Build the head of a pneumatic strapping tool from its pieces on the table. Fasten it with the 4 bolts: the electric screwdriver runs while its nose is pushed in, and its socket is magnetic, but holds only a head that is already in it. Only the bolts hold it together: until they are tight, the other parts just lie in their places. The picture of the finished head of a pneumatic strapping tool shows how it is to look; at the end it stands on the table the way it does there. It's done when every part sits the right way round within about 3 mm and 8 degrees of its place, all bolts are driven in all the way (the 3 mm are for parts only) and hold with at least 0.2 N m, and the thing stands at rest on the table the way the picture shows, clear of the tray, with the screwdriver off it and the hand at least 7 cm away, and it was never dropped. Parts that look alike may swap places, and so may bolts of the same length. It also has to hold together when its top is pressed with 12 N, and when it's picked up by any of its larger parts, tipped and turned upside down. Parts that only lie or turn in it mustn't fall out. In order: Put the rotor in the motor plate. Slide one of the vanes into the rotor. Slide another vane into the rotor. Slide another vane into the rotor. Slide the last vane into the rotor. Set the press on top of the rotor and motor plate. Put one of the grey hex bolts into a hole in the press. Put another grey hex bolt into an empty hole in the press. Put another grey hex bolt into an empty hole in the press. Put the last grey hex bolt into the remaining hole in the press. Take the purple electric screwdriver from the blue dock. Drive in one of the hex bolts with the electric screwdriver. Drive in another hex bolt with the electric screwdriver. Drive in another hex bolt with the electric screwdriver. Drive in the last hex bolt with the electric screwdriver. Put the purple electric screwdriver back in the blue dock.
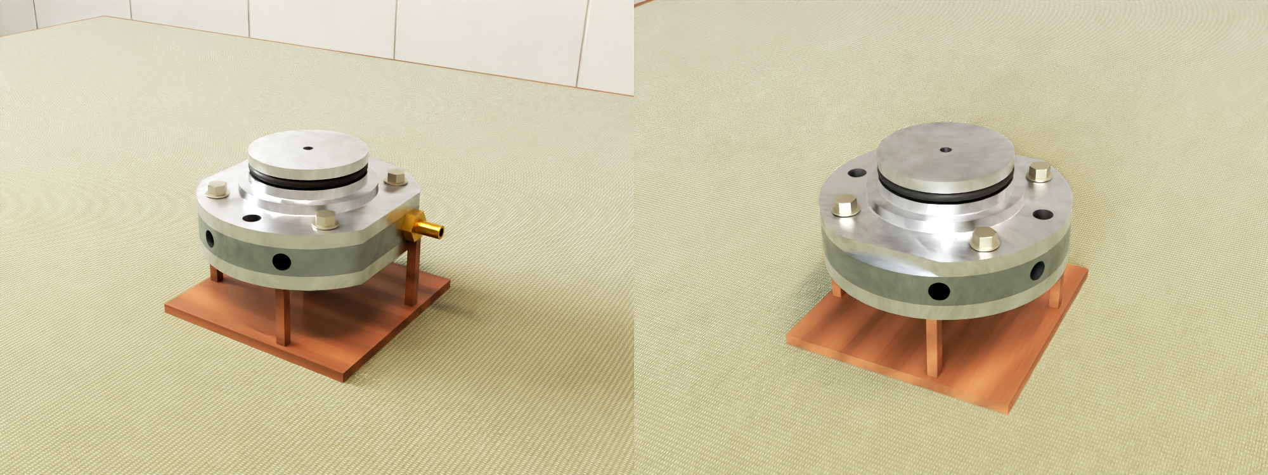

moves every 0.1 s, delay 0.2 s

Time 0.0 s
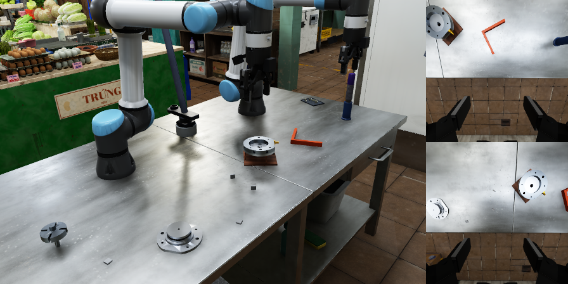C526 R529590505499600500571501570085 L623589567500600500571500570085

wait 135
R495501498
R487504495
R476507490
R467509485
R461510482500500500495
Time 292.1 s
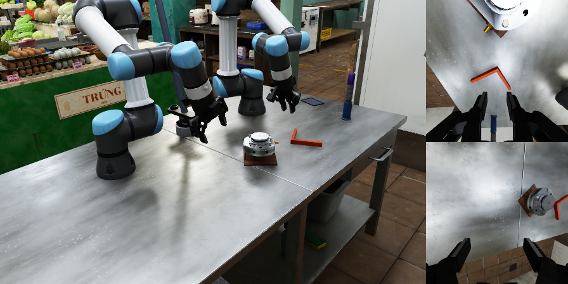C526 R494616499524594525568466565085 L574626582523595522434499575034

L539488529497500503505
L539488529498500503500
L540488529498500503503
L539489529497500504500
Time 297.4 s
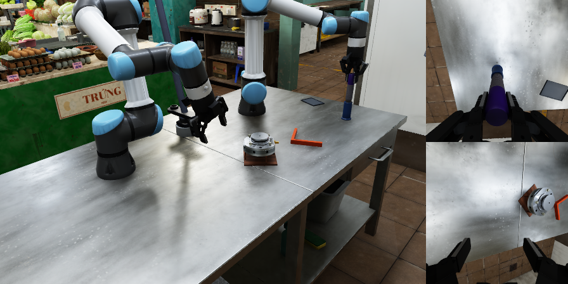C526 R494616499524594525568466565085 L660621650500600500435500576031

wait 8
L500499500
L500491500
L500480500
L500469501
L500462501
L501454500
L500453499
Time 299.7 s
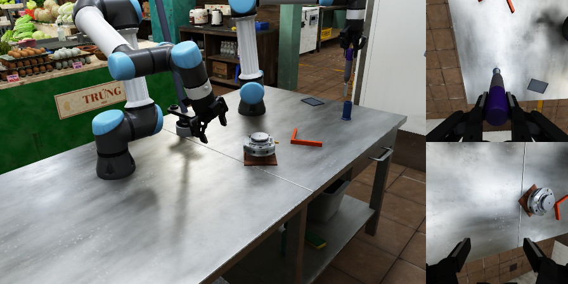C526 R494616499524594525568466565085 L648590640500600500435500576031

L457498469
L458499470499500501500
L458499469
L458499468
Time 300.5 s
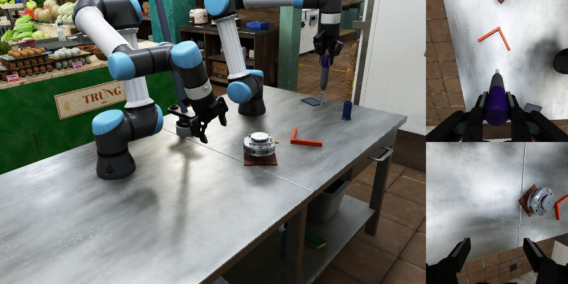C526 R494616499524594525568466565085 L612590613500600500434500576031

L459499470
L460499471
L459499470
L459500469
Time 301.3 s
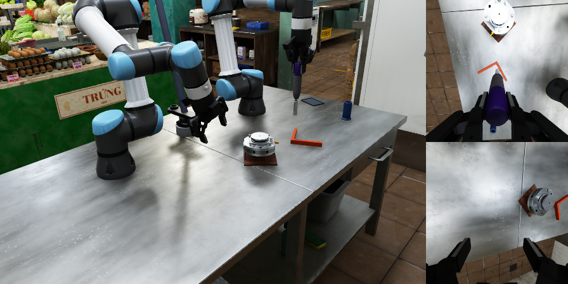C526 R494616499524594525568466565085 L576591586500600501434500576031

L461500469
L465501473
L471503478
L479506484
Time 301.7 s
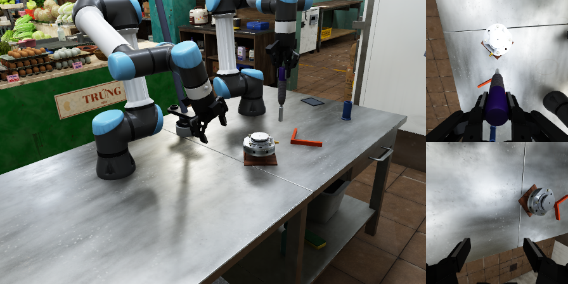C526 R494616499524594525568466565085 L559591572500600501435500576031

L489508491
L496508497
L499506500
L500504500
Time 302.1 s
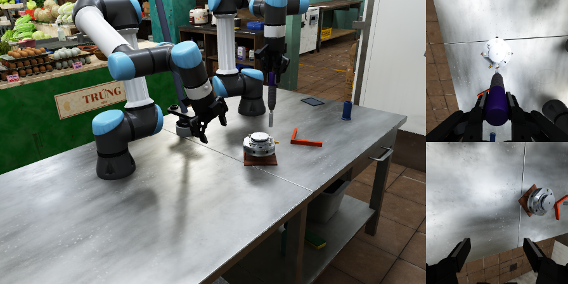C526 R494616499524594525568466565085 L551594566500600500435500576031

hold
hold
hold
hold
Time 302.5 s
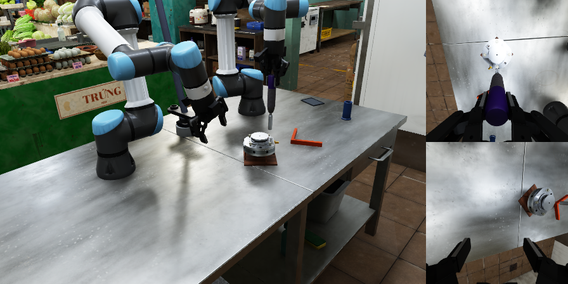C526 R494616499524594525568466565085 L551596566499600500435500576031

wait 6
L500500500
L497505498
L494510496
L494510496499500499500
L496505498
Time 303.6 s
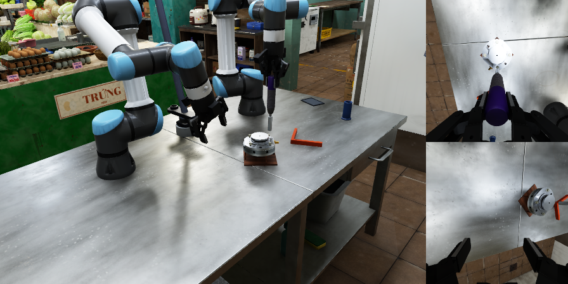C526 R494616499524594525568466565085 L550598565500600500435500576031

L499500499
hold
hold
L500500500
L499503500
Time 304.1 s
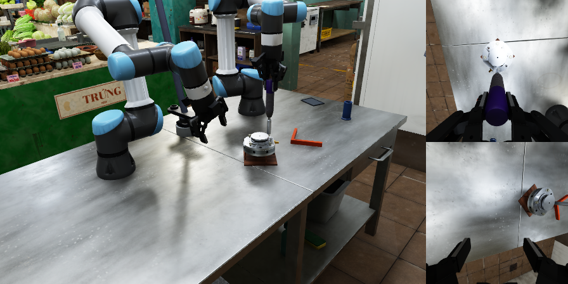C526 R494616499524594525568466565085 L549600564500600499435501576031

L499505500
L499504500
L500505501
L500506501
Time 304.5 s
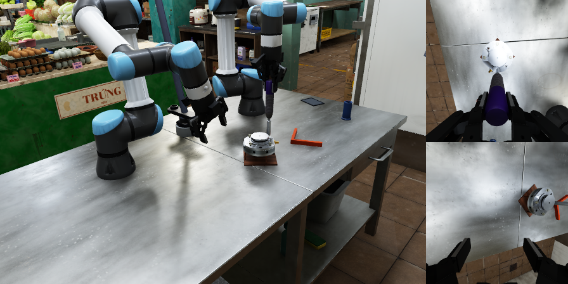C526 R494616499524594525568466565085 L548601564500600499435501576031

L500506500
hold
L500506500
L500507501
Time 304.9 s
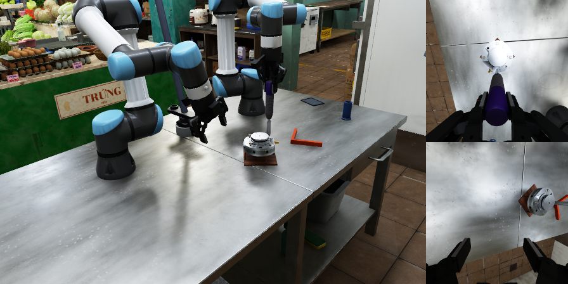C526 R494616499524594525568466565085 L548601564501600499434501576031

L500505500
L500505500
L500506500
L500506501
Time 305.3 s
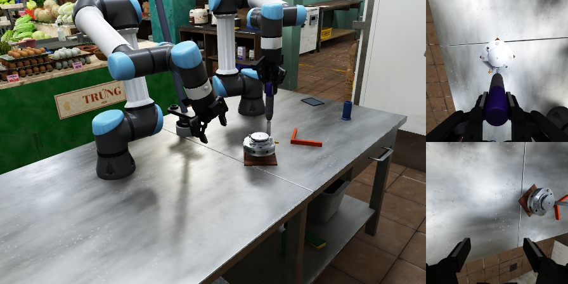C526 R494616499524594525568466565085 L548603564500600499435501576031

L500506500
L500507500
hold
L500507501
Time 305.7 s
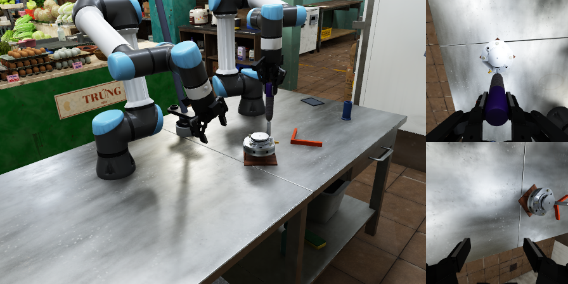C526 R494616499524594525568466565085 L548603564500600499434501576031

hold
hold
L500507500
L500507500
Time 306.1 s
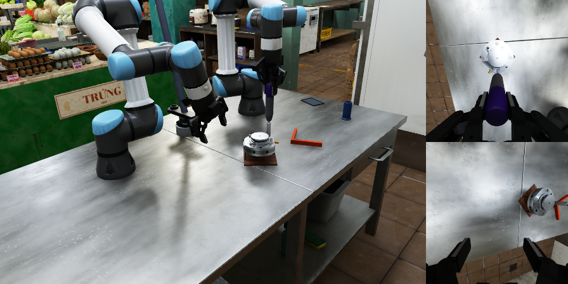C526 R494616499524594525568466565085 L548604565500600499435501576031

hold
L500508501
hold
hold
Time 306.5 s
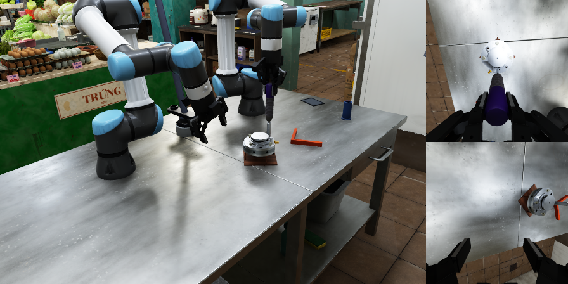C526 R494616499524594525568466565085 L548604564500600499435501576031

hold
hold
L500507500
hold
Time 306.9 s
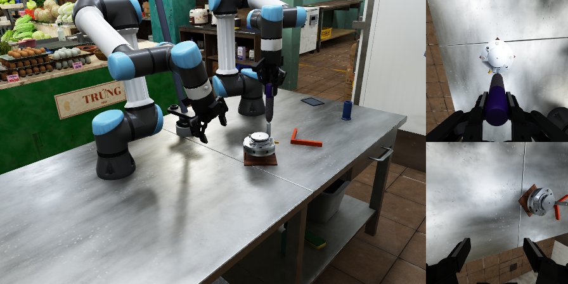C526 R494616499524594525568466565085 L548604565500600499435501576031

L499507500
hold
L500507501
hold
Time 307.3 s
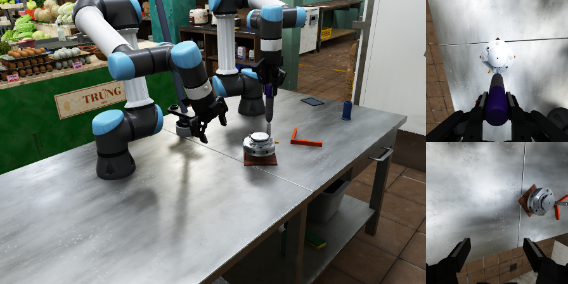C526 R494616499524594525568466565085 L548604564501600499434501575031

hold
L500506500
L500499500
L500490500
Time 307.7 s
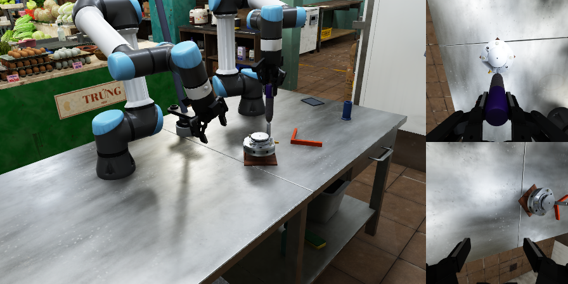C526 R494616499524594525568466565085 L548604564501600499434501576031

L499482500
L497477499
L491482493
L484491487
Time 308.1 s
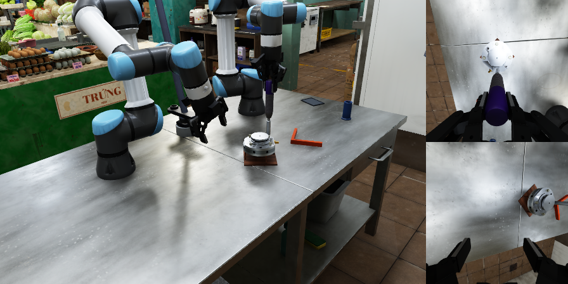C526 R494616499524594525568466565085 L548598564500600499435501576031

L475497480
L470499476
L473501477
L479501481500500501500
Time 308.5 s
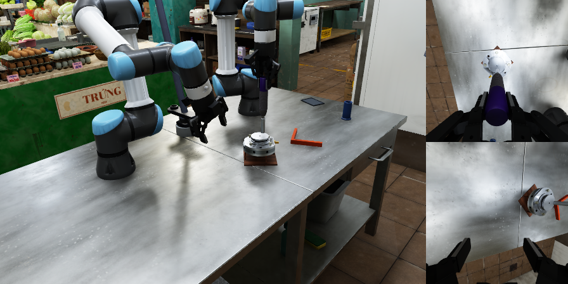C526 R494616499524594525568466565085 L538596556501600500434501576031

L485500486
L490500491
L494499494
L497498496
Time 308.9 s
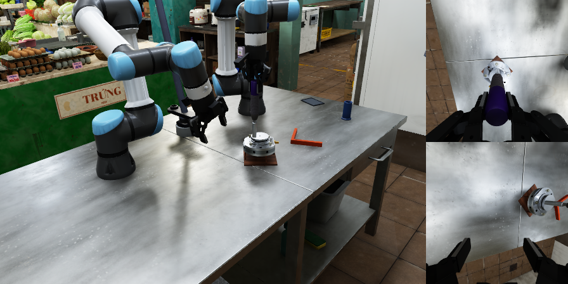C526 R494616499524594525568466565085 L531597549500600500434500576031

hold
L499500500
hold
L500499500
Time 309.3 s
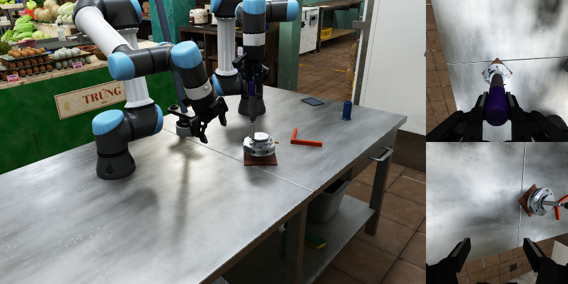C526 R494616498524594525568466565085 L531596549500600500434500576031

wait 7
L498503498
L494509495
L494510494
L497504497
